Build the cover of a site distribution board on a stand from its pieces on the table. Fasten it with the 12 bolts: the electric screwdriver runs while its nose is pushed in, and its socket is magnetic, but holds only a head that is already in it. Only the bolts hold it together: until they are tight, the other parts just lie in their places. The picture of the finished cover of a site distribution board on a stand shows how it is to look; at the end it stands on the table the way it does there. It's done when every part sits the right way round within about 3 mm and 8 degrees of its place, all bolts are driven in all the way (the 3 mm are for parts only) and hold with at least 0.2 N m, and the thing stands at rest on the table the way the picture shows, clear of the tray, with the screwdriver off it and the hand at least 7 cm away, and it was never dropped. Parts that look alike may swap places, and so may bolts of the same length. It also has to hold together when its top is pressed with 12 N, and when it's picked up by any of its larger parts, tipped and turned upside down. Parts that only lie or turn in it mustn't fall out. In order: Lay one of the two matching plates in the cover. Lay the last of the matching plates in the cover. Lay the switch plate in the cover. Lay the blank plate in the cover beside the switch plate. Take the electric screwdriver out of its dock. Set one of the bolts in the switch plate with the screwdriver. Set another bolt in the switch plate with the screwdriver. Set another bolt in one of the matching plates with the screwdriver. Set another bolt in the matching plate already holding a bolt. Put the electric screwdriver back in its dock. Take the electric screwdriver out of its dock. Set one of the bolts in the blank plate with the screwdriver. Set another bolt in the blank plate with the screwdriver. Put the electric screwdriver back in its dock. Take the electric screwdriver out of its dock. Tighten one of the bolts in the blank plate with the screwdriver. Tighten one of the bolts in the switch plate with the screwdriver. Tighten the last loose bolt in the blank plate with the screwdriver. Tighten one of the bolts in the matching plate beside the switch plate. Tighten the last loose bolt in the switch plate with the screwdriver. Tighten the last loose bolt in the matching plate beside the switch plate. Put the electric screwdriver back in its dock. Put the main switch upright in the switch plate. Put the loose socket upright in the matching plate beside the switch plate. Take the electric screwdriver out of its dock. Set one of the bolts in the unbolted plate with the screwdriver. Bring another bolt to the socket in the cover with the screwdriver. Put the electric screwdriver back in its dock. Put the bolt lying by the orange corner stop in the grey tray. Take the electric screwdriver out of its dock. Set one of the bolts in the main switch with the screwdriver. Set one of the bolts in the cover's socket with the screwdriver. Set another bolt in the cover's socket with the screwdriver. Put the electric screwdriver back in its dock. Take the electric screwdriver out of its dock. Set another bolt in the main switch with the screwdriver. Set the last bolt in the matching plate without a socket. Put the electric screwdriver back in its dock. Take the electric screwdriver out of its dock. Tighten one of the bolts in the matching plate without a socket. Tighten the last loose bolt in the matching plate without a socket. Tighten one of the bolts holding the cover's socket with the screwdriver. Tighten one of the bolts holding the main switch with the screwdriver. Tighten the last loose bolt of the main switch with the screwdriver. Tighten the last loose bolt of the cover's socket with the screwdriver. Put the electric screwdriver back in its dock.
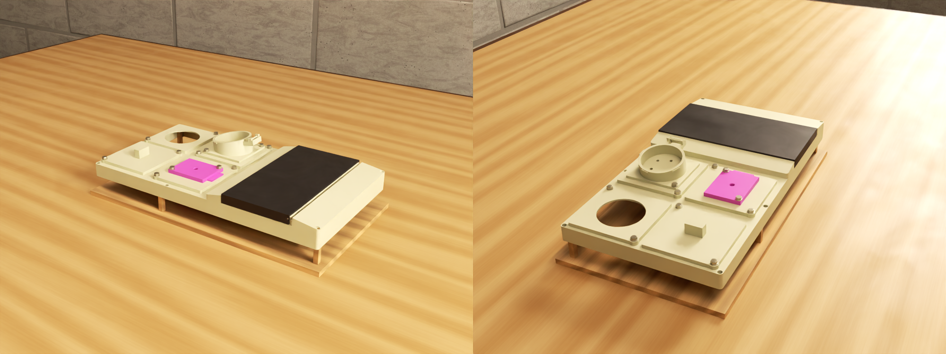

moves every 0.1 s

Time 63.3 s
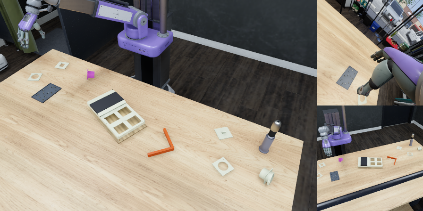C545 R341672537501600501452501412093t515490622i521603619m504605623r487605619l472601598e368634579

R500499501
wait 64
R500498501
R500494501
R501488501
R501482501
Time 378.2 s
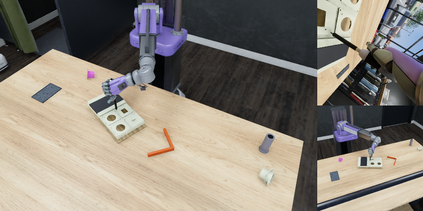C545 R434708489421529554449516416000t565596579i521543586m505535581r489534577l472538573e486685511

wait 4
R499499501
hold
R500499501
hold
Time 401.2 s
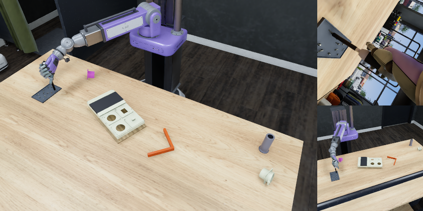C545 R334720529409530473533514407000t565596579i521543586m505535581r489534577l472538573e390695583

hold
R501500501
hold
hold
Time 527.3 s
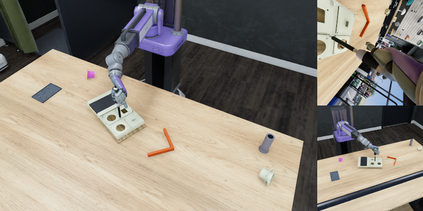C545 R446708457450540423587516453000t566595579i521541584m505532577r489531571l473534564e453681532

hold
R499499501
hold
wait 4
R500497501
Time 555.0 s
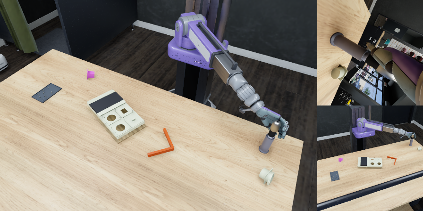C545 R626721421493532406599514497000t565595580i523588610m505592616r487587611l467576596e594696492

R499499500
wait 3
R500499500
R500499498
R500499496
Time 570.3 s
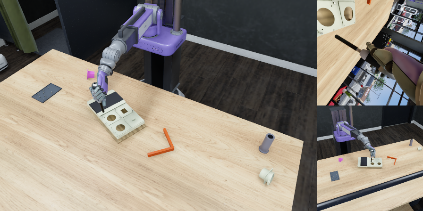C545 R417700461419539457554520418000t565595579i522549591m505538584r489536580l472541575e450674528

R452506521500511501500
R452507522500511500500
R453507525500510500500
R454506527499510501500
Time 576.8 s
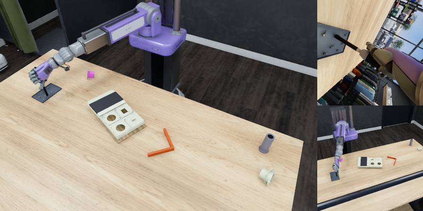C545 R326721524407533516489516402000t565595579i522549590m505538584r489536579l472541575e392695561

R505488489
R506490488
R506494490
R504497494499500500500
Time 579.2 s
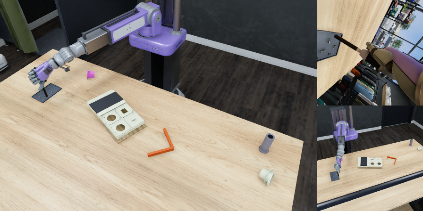C545 R328718519407533516489515402000t565595579i522549590m505538584r489536579l472541575e394693556

R495501505
R492502508
R491502510
R492502509
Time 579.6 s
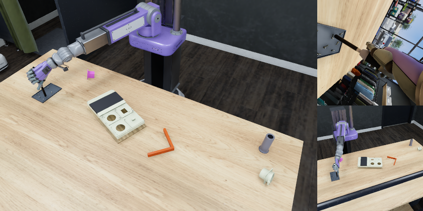C545 R324719522407533516489515402000t565595579i522549590m505538584r489536579l472541575e391694558

R494502507
R497501504
R500501501
R501501500
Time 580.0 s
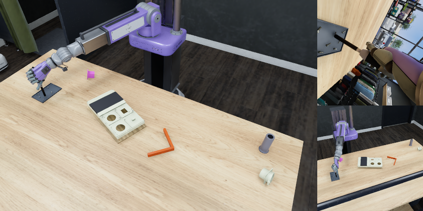C545 R323721523407533516489515402000t565595579i522549590m505538584r489536579l472541575e390695560

R500501500
hold
Rm500499495
hold
hold
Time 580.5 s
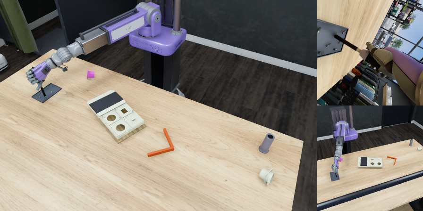C545 R323721523407533516489515402000t565595579i522549590m505538584r489536579l472541575e390695560

hold
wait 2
R501500503500497500500
R501501507500493500500
R502501511500490500500
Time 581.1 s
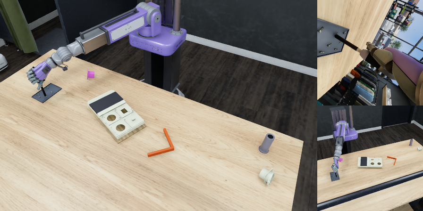C545 R323721524406533511493515401000t565596579i522549590m505538584r489536579l472541575e389695562

R502500512500488500500r500499496
R501500513500488500500
R501501513501488500500i500498496
R502501513501488500500
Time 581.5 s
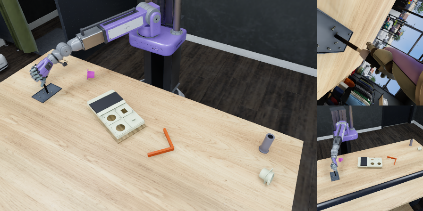C545 R324721528406534495511515402000t565596578i522549590m505538584r489536579l472541574e387695573

R502500513500488501500m500499495
R504499511500488501500
R508500507500488501500
R512500504500487500500i500498496
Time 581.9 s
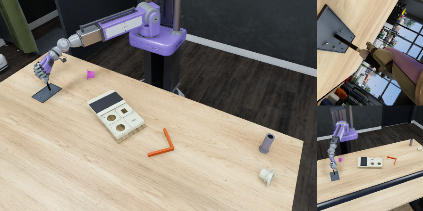C545 R327721531408533478528515405000t565596578i522549589m505538583r489535579l472541574e385695582

R515499503500487500500
R515499503500488500500
R514500504499488500500i500498496
R514499504499488500500
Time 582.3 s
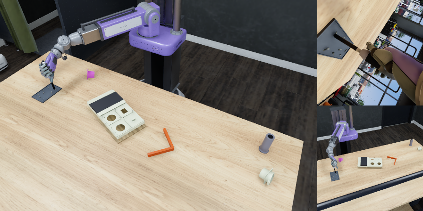C545 R333721532413533462544514411000t565596579i522548589m505538583r489535579l472541574e385696588

R515499505500488500500m500499495
R514499505500490500500
R510499503
R506499502r500499496
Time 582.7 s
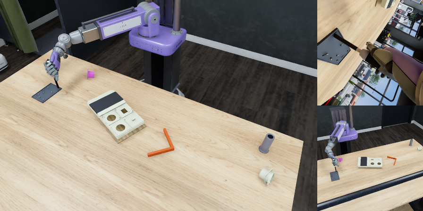C545 R339721533419532451555514418000t565596579i522548589m505538583r489535579l472541574e385696592

R505499501
R505498501
R504498501i500498496
R503498500
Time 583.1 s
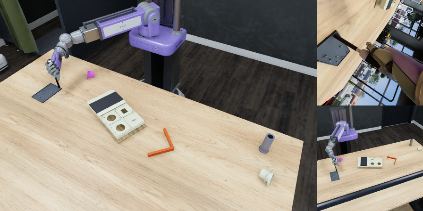C545 R340720533419532451555514418000t565596579i522548589m505538583r489535579l472541574e387696592

R503498500
R502497501
hold
R500496501i500498496
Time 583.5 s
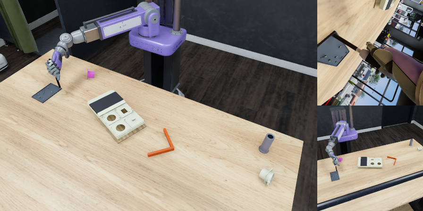C545 R341720533419532451555514418000t565595579i522548589m505537583r489535579l472541574e387695592

R500495500
R499495500501500498500
R497497501501501496500m500499495
R492499501502503494500
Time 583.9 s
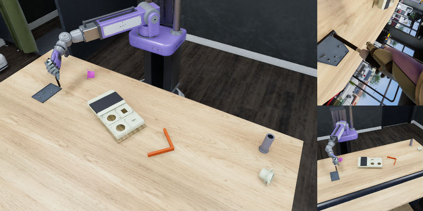C545 R340719533420535452555513418000t565596579i522548589m505537583r489535579l472541574e386693592

R487501500503506490500
R484502500503507487500
R482504501503508486500i500498496
R481505501503508485500
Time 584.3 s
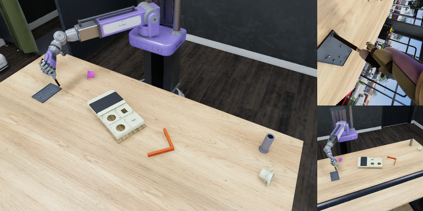C545 R334721533423550461549508413000t565596579i522548589m505537583r489535579l472541574e379690589

R482506502504508485500
R482507503504509485500
R483508504504509485500
R484510504503508484500
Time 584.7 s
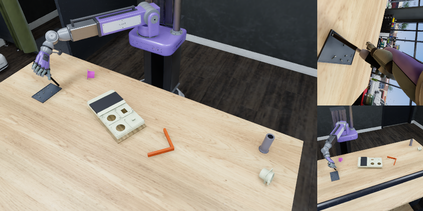C545 R326725535432568473539503408000t565596579i522548589m505537583r489535579l472541574e369688585

R485511504503508485500
R485512504504508485500
R486513505504508485500
R487514506504508485500
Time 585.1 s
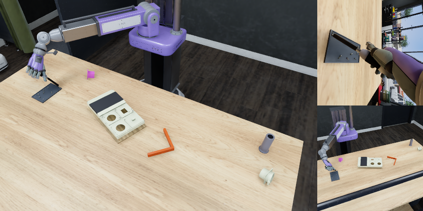C545 R320732537446583484528500404000t565596579i522548589m505537583r489535579l472541574e359688582

R488514507504508485500
R490514507503509485500
R491516507503509485500
R492516507503508485500
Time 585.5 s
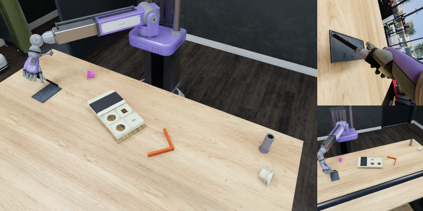C545 R316740540465593495516500401000t565596579i522548589m505537583r489535579l472541574e348691581

R492516507503507486500
R494514507503506488500
R496510506502505491500
R498505504501503494500
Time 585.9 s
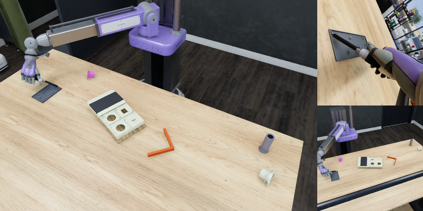C545 R313747543481598501507502400000t565596579i522548589m505537583r489535579l472541574e340695581

R500501501
hold
hold
hold
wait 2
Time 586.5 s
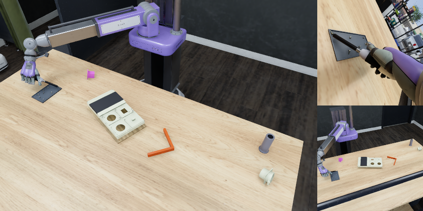C545 R313747543483599502506503400000t565596579i522548589m505537583r489535579l472541574e339695581

hold
hold
R501498501
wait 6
R501499501500501501500
R502501501500502502500
R503502500
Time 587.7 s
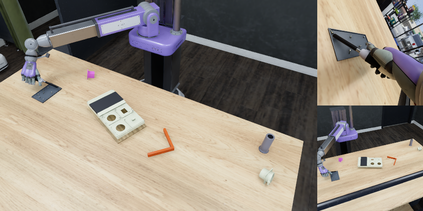C545 R314748543482598502504503400000t565596579i522548589m505537583r489535579l472541574e340696581

R504502500
R504500500i500498496
R504500501
R503500501500500501500
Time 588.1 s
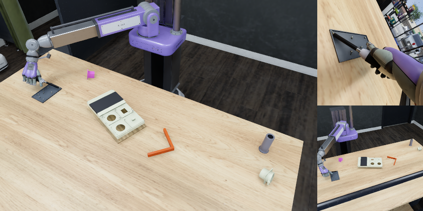C545 R315749543482598502504503400000t565596578i522547588m505537583r489535579l472541574e342697581

R503500501
R503503504500503499500
R503505509500507497500i500498496m500499495
R503508511499509496500
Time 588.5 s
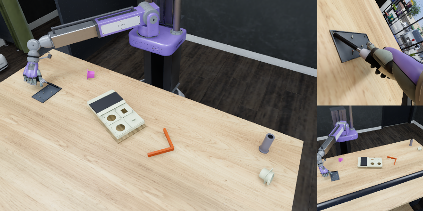C545 R316751545486599503497502400000t564596578i522547588m505537582r489535578l472541574e343698582

R505510511499509495500r500499496
R506511509499507494500i500498496
R505510507499505494500
R504508504499502496500m500499495
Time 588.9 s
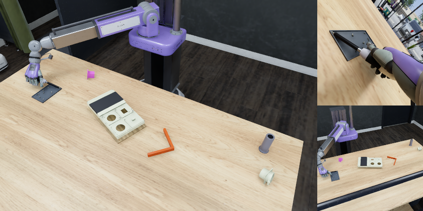C545 R317755548497600501487501401000t564596578i522547587m505537582r489535578l472541574e342702586

R504506501499500498500i500498496
R504504499499499499500
R503502500500499499500
R503502500500499499500
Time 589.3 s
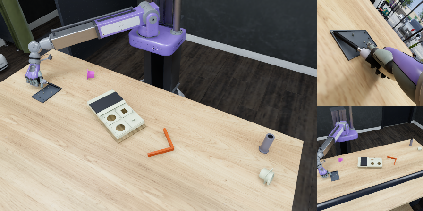C545 R317757548501600500487500401000t564597578i522546587m505537582r489535578l472541574e340704587

R503502500r500499496
hold
R503498500i500498496
hold
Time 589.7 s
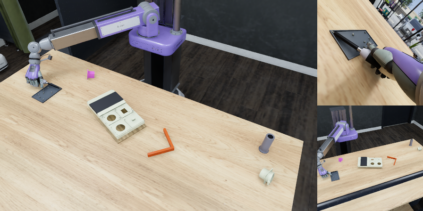C545 R317757548502600500487500401000t564597578i522546586m505536582r489534578l472541574e340705587

Rm500499495
hold
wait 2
R502496499t501499502
R501492498501499503500
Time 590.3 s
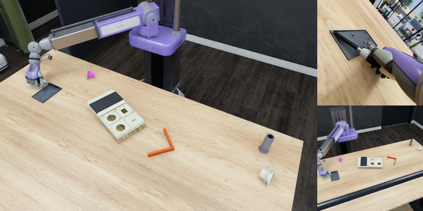C545 R317757548502600500487500401000t564597578i522546586m505536581r489534578l472541574e340704587

R500489498501499504500
R499488499501500505500
R498488499501499505500
R496488498501498505500i500498496
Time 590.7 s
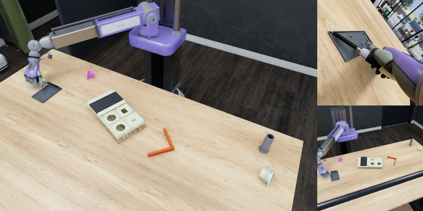C545 R316753548496600502487501401000t566596579i522546586m505536581r489534578l472541574e341701585

R494485497502497507500
R494480496502495509500
R495478496502494509500r500499496
R497481497501496507500
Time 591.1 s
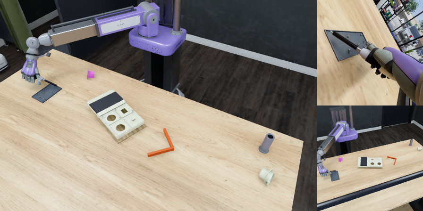C545 R313746546484599504494503400000t566596579i521545586m505536581r489534578l472541574e342694583

R499488498501498505500
hold
R501497500
hold
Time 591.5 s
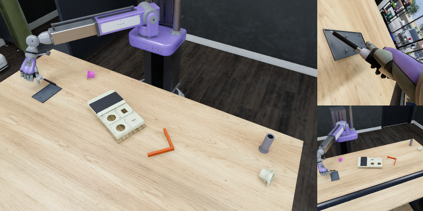C545 R312743545479598504495503400000t566596579i521545586m505536581r489534578l472541574e343692582

hold
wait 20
R501495500
R502492499
R505487495501499500500
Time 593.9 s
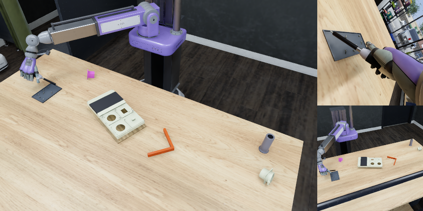C545 R312742545479598504495503400000t566596579i521545586m505536581r489534578l472541574e343691582

R509482489502499501500
R516477482503498503500
R523475476504498504500
R528475469505497506500
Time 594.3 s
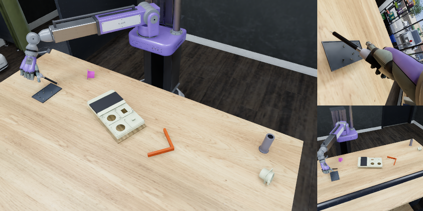C545 R318734538475597508498508400000t566596579i521545586m505536581r489534578l472541574e350683574

R531476465506497507500
R534476463506497507500
R537477464506496507500
R538479465505496508500
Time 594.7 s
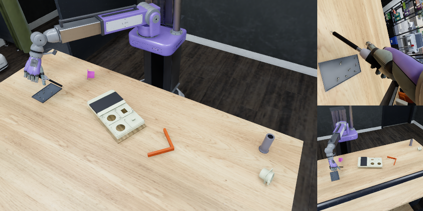C545 R332725523465592515501517401000t566596579i521545586m505536581r489534578l472541574e366675558

R539480465504496508500
R541482466503495509500i500498496
R543483467502495510500
R545486468502495510500m500499495
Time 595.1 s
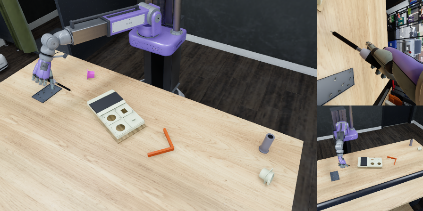C545 R349717508451585517505523403000t566596579i521545586m505536581r489534578l472541574e386670544

R545488468502495510500
R546489468501494510500
R547489469500494510500r500499496
R548488471499493510500
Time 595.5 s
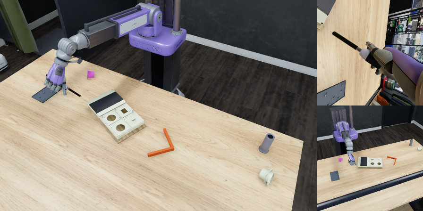C545 R368713494437576515509526404000t566596579i521545586m505536581r489534577l472541574e408669534

R548488472498493509500
R548489474498493509500
R548491476498493509500r500499495
R549491478497493509500i500498496
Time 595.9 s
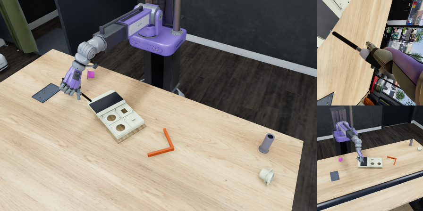C545 R388708482425566506515526404000t566596579i521545586m505536581r489533577l472541574e429669527

R550491478496493509500
R550491480496493509500
R552491483496492509500
R553491485496491508500
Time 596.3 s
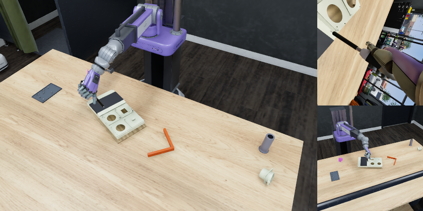C545 R409705472417555495521523405000t566596579i521545586m505536581r489533577l472541574e450671525

R553492486495491508500
R553493487495492507500
R553494489495491507500
R553493491494491507500
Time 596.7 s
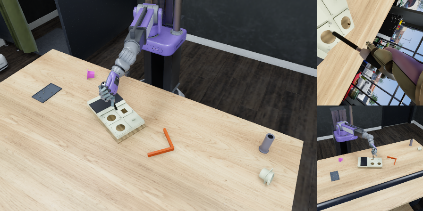C545 R432702465412544480531520407000t566596579i521545586m505536581r489533577l472541574e469674525

R553494493494491507500
R554496495495491506500i500498496
R553499497495491505500
R547503497495492504500
